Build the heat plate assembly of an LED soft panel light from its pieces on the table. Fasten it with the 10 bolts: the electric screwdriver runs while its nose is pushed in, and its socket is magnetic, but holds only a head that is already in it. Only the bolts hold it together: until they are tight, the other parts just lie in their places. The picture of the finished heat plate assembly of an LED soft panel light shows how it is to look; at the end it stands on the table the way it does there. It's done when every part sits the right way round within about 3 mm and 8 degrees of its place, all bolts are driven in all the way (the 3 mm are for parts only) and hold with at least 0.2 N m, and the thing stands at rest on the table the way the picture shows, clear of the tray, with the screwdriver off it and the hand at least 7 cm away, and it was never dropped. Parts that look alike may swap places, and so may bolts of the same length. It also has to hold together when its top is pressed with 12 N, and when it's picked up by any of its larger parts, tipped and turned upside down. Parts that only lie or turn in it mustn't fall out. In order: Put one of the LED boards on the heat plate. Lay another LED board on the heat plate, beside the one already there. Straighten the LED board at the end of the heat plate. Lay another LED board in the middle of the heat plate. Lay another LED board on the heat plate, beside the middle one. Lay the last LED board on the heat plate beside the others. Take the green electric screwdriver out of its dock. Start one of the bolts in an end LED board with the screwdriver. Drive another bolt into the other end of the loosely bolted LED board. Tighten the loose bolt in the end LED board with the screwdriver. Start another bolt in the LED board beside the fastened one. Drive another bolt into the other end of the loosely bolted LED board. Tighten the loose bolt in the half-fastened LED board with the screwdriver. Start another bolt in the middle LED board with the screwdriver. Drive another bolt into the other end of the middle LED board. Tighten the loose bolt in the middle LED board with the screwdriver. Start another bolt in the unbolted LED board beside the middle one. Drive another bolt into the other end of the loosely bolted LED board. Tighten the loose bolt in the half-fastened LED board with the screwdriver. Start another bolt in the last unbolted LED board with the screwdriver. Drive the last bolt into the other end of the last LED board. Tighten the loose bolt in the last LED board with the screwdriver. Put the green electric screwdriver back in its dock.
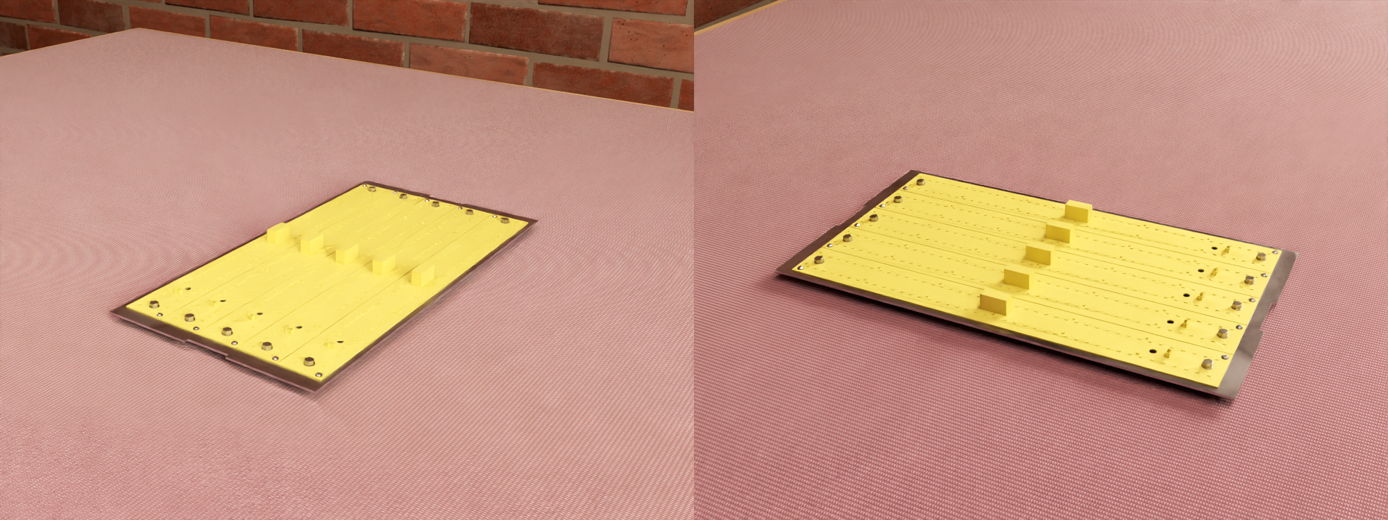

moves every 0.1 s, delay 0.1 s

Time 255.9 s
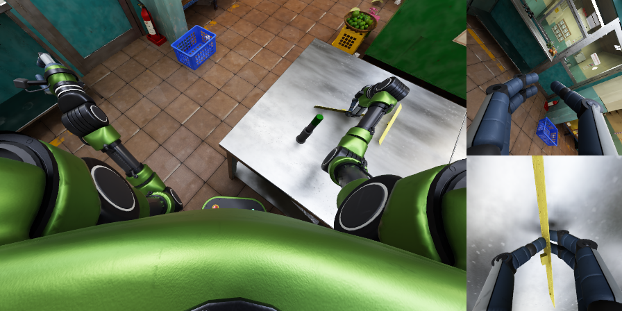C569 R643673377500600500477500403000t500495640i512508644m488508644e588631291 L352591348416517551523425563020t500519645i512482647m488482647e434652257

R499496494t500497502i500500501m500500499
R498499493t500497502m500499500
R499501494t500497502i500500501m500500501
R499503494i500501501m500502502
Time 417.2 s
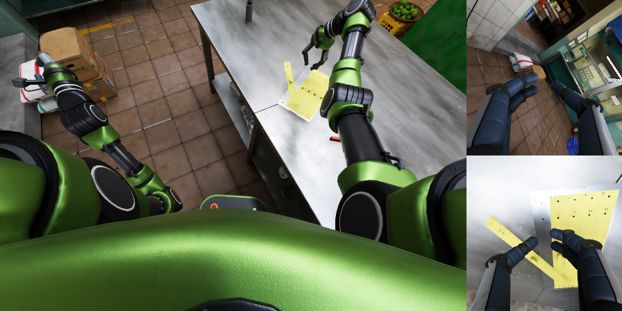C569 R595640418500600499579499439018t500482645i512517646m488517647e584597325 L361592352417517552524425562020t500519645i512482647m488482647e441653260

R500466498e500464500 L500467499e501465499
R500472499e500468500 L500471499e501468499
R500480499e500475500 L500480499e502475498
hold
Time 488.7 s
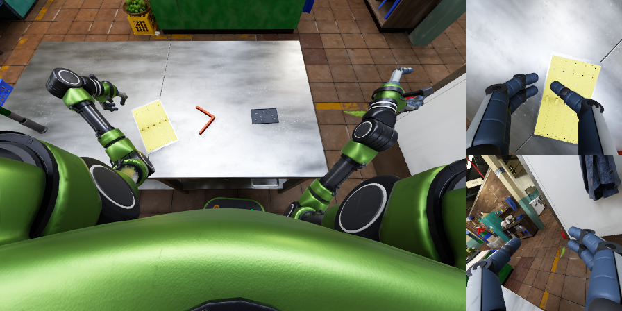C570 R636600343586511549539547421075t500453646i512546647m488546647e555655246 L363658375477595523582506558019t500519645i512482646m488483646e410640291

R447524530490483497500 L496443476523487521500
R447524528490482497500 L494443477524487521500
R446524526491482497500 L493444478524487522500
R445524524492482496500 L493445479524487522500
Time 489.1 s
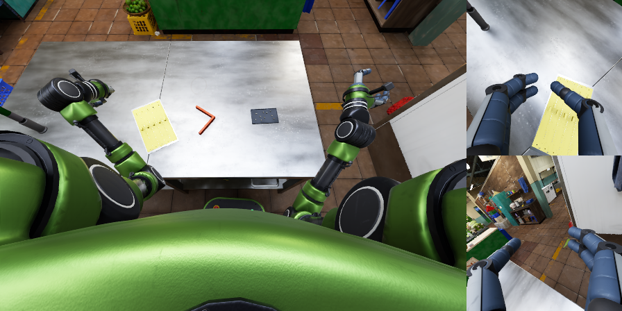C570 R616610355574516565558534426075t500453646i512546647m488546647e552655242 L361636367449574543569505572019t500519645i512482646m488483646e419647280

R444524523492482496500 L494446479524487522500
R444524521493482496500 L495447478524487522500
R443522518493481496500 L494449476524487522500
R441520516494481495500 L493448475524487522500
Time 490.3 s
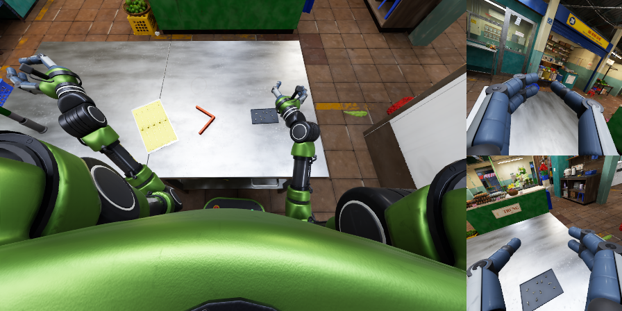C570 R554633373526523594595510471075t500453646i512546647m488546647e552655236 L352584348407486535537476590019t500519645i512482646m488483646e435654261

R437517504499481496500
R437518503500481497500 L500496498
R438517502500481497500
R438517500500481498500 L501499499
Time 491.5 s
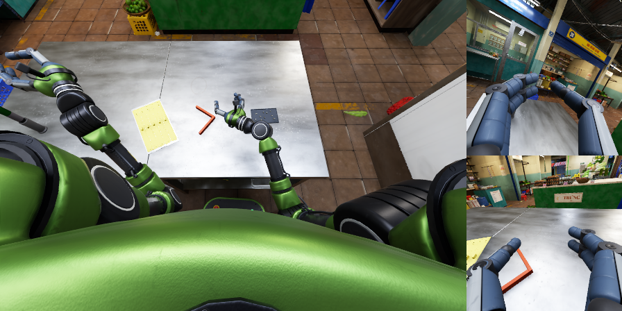C570 R488651372465520592594500535075t500453646i512546647m488546647e551655246 L351580346407478531536472589019t500519645i512482646m488483646e435654261

R440515487504482502500
R439515485503481502500
R438515484503481502500
R439515482504482503500
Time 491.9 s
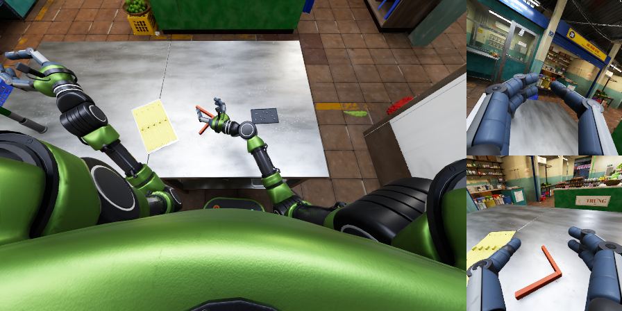C570 R467656368447515583584500554075t500453646i512546647m488546647e548654252 L351580346407478531536472589019t500519645i512482646m488483646e435654261

R440513481504482504500
R442513481504483504500
R443513481504483505500
R447514481504485505500
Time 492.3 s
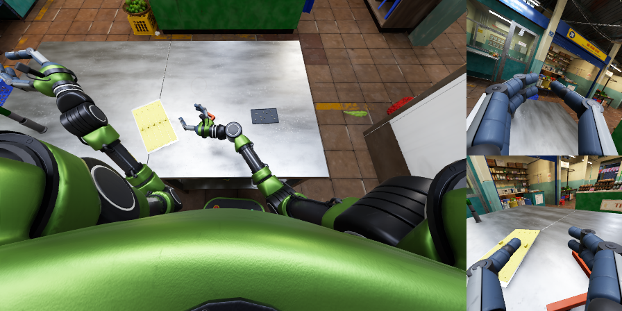C570 R448661363432510573573500568075t500453646i512546647m488546647e542653260 L351580346407478531536472589019t500519645i512482646m488483646e435654261

R453512482503486505500
R461509483503489504500
R469507485502491503500
R479505488502494502500
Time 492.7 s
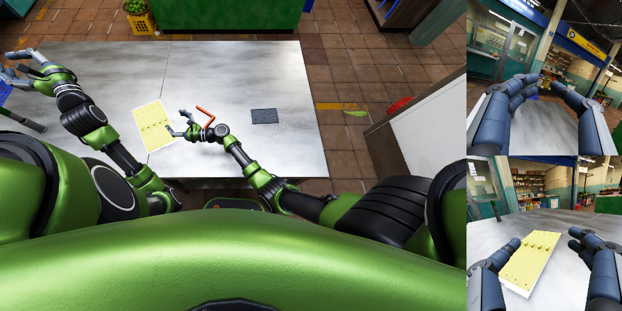C570 R429665356420502560560501580075t500453646i512546647m488546647e535650268 L351580346407478531536472589019t500519645i512482646m488483646e435654261

R489503493501496501500
hold
hold
hold
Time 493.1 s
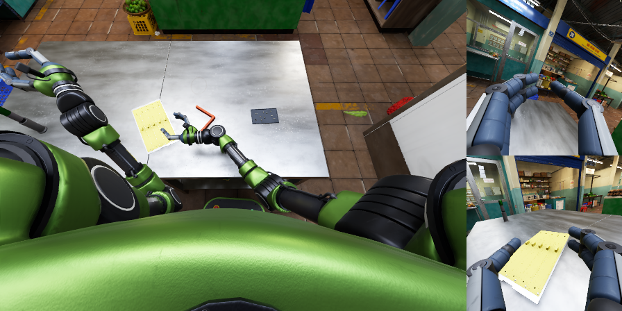C570 R425667354417500556556500583075t500453646i512546647m488546647e532648270 L352580346407478531536472589019t500519645i512482646m488483646e435654261

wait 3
B500506500
B500516501
B500527501
B500537501
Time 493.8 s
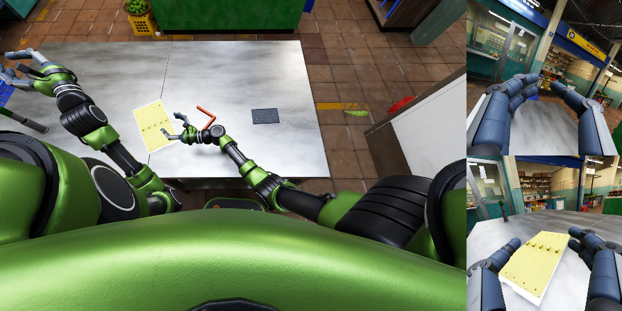C570 R423666354417500556556501583075t500453646i512546647m488546647e529648270 L350579346407478531536473589019t500519645i512482646m488483646e432654261

B500547502
B499554502
B499559502
B499561502
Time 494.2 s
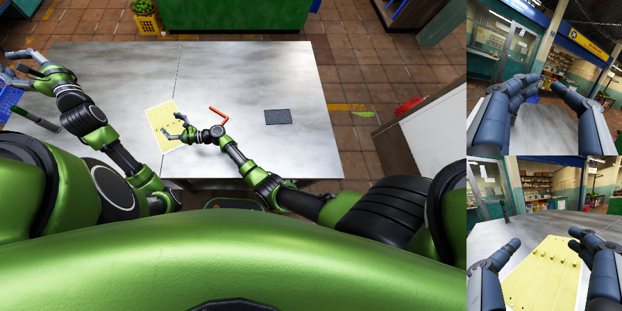C569 R423666354416500555555500584075t500453646i512546647m488546647e531648271 L350579344407478529534472590019t500519645i512482646m488483646e434653261

B500561503
B500560503
B500556502
B499550502
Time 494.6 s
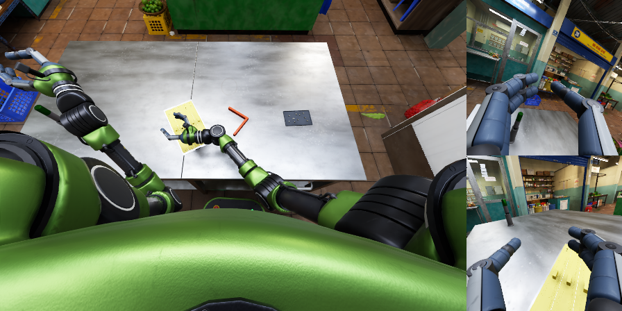C569 R427666352417501555555500583075t500453646i512546647m488546647e535647269 L354579343407478529535472590019t500519645i512482646m488483646e439653259

B499542502
B500532501
B500521500
B500510500
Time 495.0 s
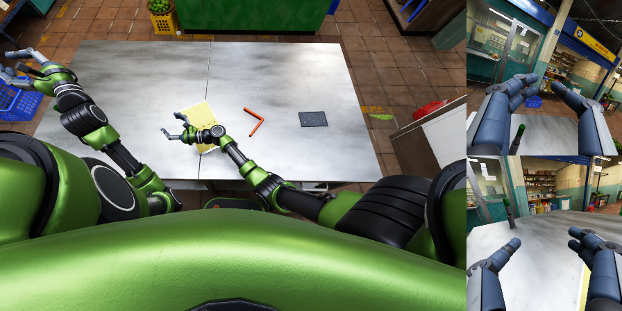C569 R423664354417501555555500583075t500453646i512546647m488546647e532646272 L350577345407478529535472590019t500519645i512482646m488483646e435651261

hold
B500501500
B500502500
B500504501
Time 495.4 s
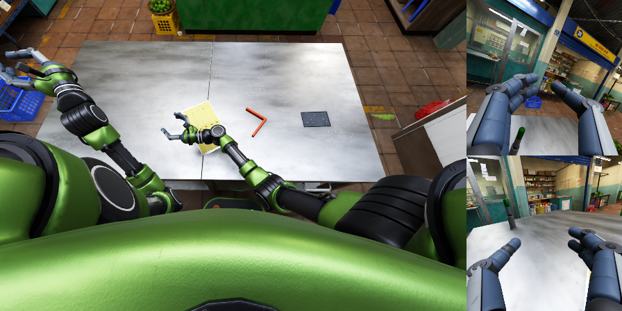C569 R422664347416500554554501584075t500453646i512546647m488546647e532646266 L350577337407478528534472590019t500519645i512482646m488483646e435652255

B500505501
B500507500
B500507500
R502498499 B500508500
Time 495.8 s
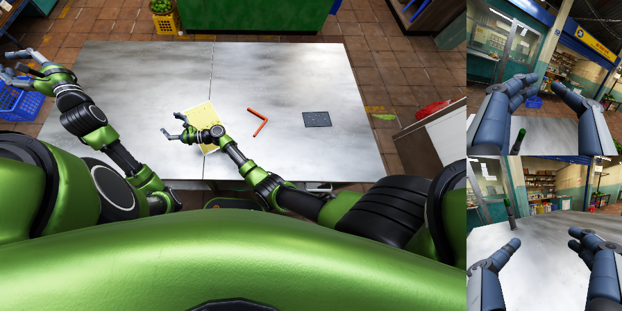C569 R421664348416501554554500584075t500453646i512546647m488546647e531646267 L348578337406478528533472590019t500519645i512482646m488483646e434652255

B500508500
B500509500
B500510501
B500511501
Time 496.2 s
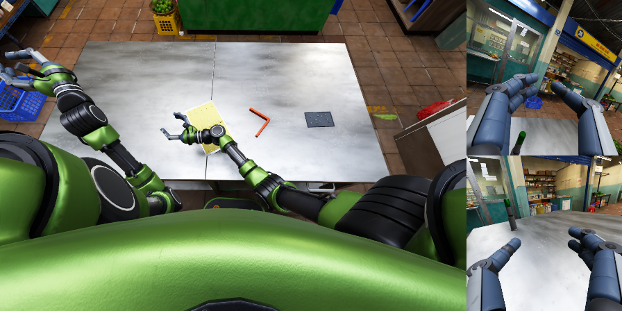C569 R423671355417501556556500583075t500453646i512546647m488546647e531653272 L350584347407478530536472589019t500519645i512482646m488483646e434659263

B500511500
B500510500
B500510500
B500511501
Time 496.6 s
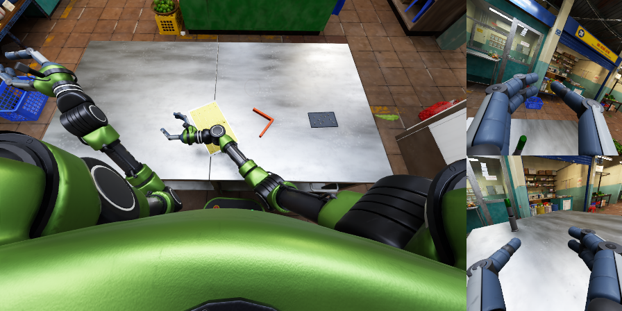C569 R427663354417501555555500583075t500453646i512546647m488546647e535645271 L354577345407478530535472590019t500519645i512482646m488483646e438651261

B500511501
B500511501
B499510500
B499509500
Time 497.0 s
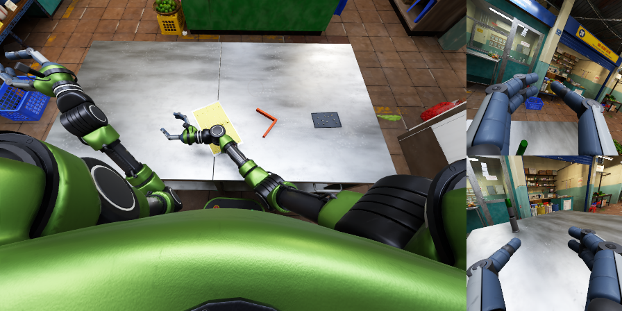C569 R426662353417501556556500583075t500453646i512546647m488546647e533644270 L352576345407478530535472589019t500519645i512482646m488483646e436650261

B500508500
B500508500
B500507500
B500506500
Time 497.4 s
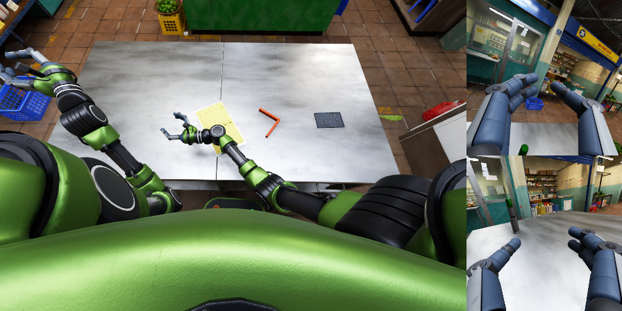C569 R427664355416500555555500584075t500453646i512546647m488546647e535646272 L354577345407478529535472590019t500519645i512482646m488483646e439652262

B500505501
B500504501
B500503500
hold
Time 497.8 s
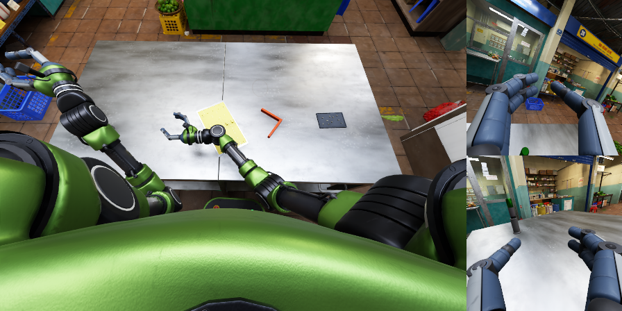C569 R425666354416501554554500584075t500453646i512546647m488546647e534648273 L352579344407478528534472590019t500519645i512482646m488483646e437653262

hold
hold
hold
hold
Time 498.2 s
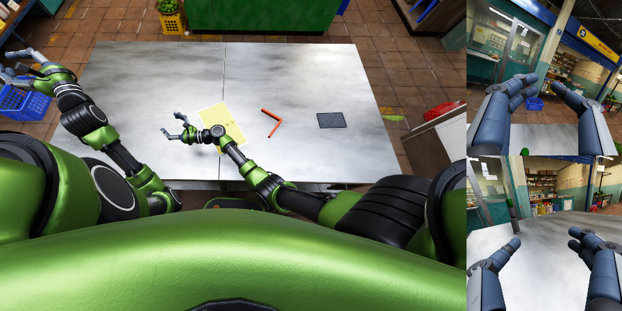C569 R425666354416501554554500584075t500453646i512546647m488546647e534648273 L352579344407478528534472590019t500519645i512482646m488483646e437653262

hold
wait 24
B498500500
B494500500
B492500500
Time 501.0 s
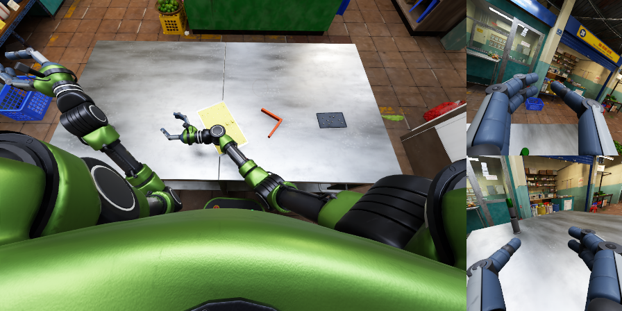C569 R425666354416501554554500584075t500453646i512546647m488546647e534648273 L352579344407478528534473590019t500519645i512482646m488483646e437653262

B494500500
hold
hold
hold
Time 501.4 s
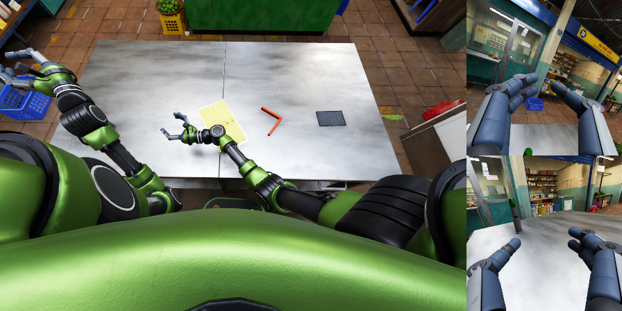C569 R427663356416500555555500584075t500453646i512546647m488546647e535645274 L353576346407478529535472590019t500519645i512482646m488483646e438651263

hold
hold
hold
hold
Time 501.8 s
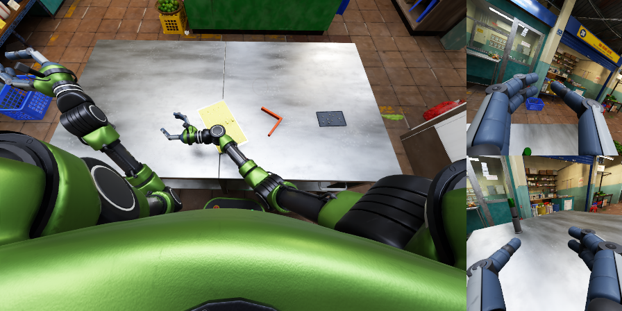C570 R430662349416501554554500584075t500453646i512546647m488546647e540644268 L357575339406478528533472590019t500519645i512482646m488483646e443650256

hold
hold
hold
hold
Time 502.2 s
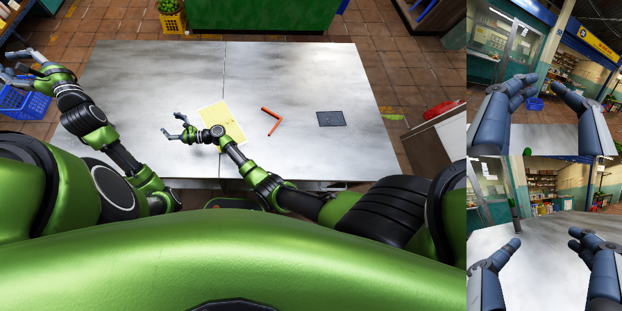C570 R430662349416501554554500584075t500453646i512546647m488546647e540644268 L357575339406478528533472590019t500519645i512482646m488483646e443650257

hold
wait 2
B500505500
B500514500
B499524500
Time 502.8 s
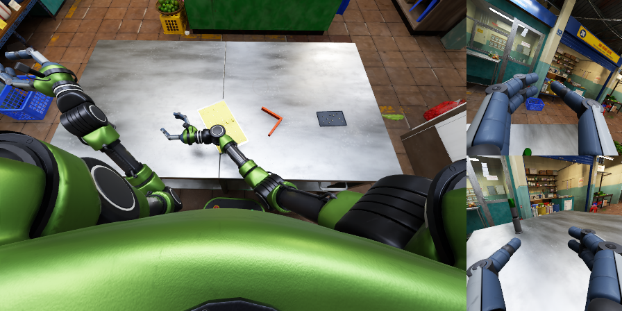C570 R430662349416500554554501584075t500453646i512546647m488546647e539644268 L357575339407478528533472590019t500519645i512482646m488483646e443650257

B499534500
B499544500
B499552500
B498557501
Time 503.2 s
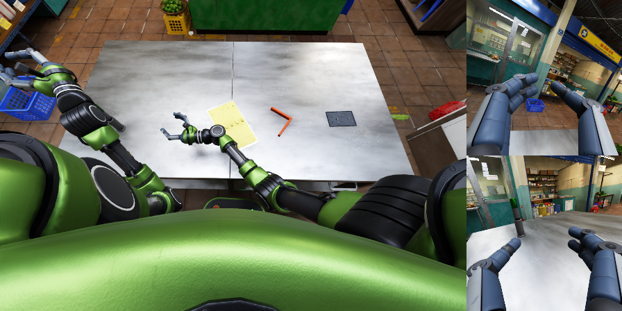C569 R425664354416500554554500584075t500453646i512546647m488546647e533647272 L352578344407478529534472590019t500519645i512482646m488483646e437652261

B498560501
B499562500
B499563500
B499561500
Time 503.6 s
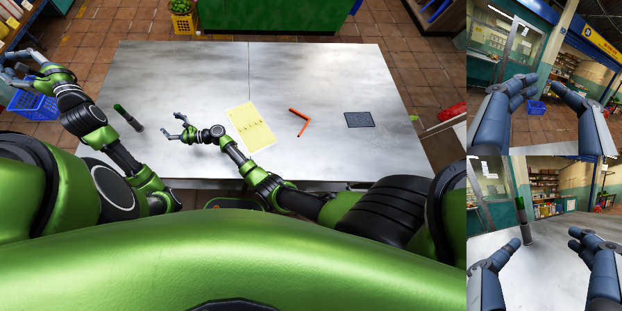C568 R423665356417501556556500583075t500453646i512546647m488546647e534648273 L350579348407478530535472589019t500519645i512482646m488483646e437653263

B498557500
B499551500
B499544501
B499535501
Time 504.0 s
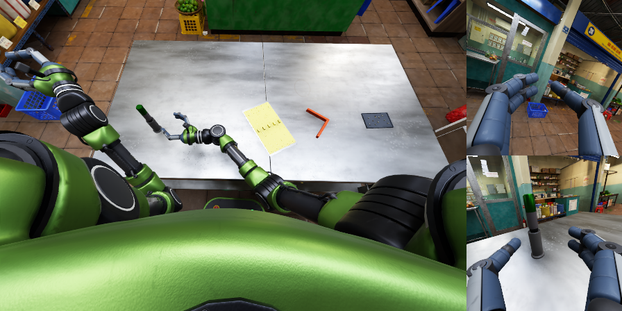C569 R426665353417501556556500583075t500453646i512546647m488546647e536647270 L352579345407478530535472589019t500519645i512482646m488483646e439653260

B499526500
B500515500
hold
hold
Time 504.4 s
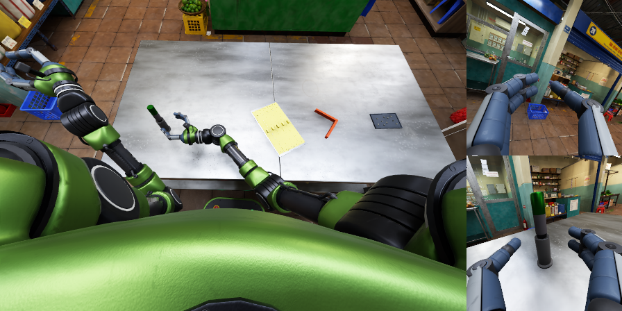C568 R428659356416501554554500584075t500453646i512546647m488546647e538642274 L355573346407478529534472590019t500519645i512482646m488483646e441647263

hold
hold
hold
hold
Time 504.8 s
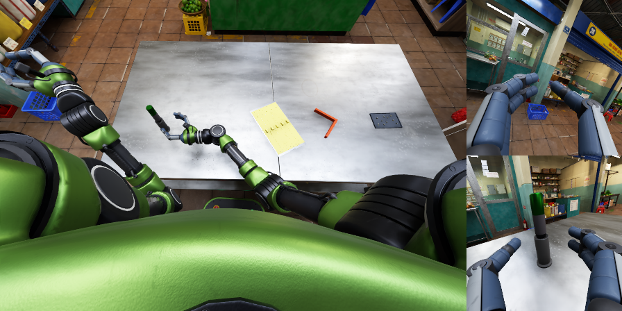C569 R426666353417500556556500583075t500453646i512546647m488546647e533649269 L353580344407478530536472589019t500519645i512482646m488483646e436654260

hold
hold
hold
hold
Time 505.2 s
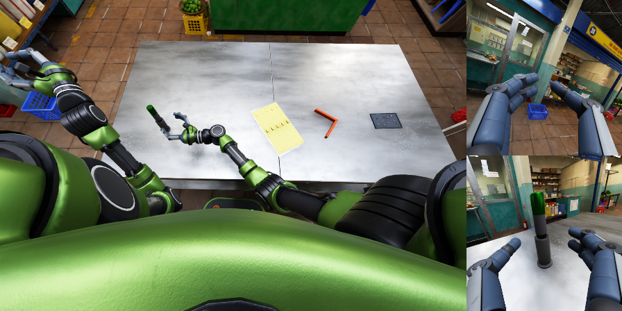C569 R427667353417501556556500583075t500453646i512546647m488546647e534649269 L353580344407478530536472589019t500519645i512482646m488483646e437654260

hold
hold
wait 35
R500499500
R494499505
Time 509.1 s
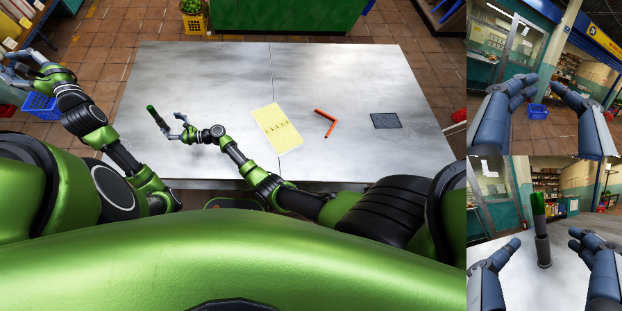C569 R427667353417501556556500583075t500453646i512546647m488546647e534649269 L353580344407478530536472589019t500519645i512482646m488483646e437654260

R487498511
R481498517500499500500
R479498519
R482498517
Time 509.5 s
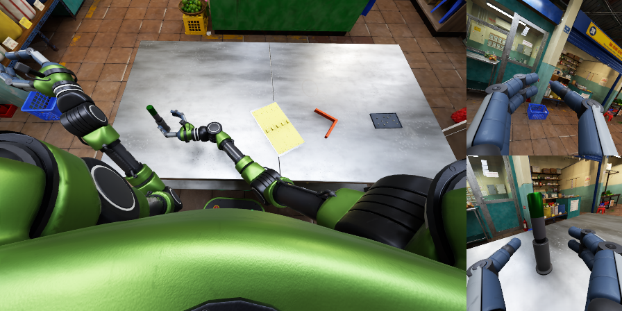C569 R422666357417500555555500583075t500453646i512546647m488546647e530646273 L353580344407478530536472589019t500519645i512482646m488483646e437654260

R486498513
R492498507
hold
hold
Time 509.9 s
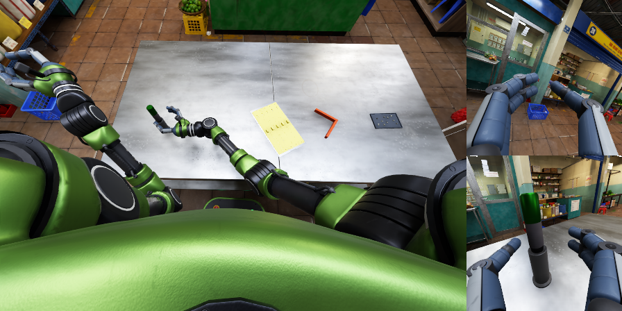C569 R417666361417500555555500583075t500453646i512546647m488546647e525642280 L353580344407478530536472589019t500519645i512482646m488483646e437654260

hold
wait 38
R500498499t500505500i500495500m500495500
R495498498t500512500i500488500m500488500
R489498496500500499500t500504500i500497500m500497500
